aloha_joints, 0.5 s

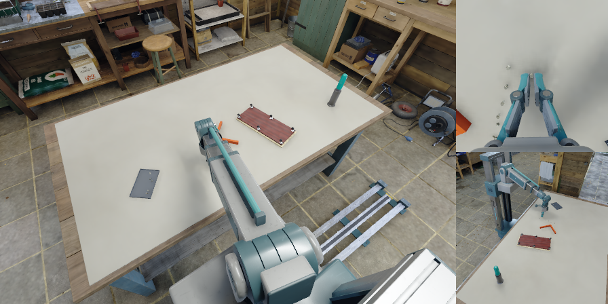R joints 13 74 59 59 -3 -80 148, 565 -130 26, -12 -2 -99, -33 94 2, 6. Torso joints 680. Base. Camera 18 130 902, 51 -33 -79, -54 -84 0
[0.227, 1.291, 0.059, 0.059, -0.045, -1.396, 2.585, 0.06, 0.680, 0.000, 0.000, 0.000]

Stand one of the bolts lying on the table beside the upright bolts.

[0.223, 1.285, 0.060, 0.059, -0.053, -1.393, 2.591, 0.00, 0.680, 0.000, 0.000, 0.000]
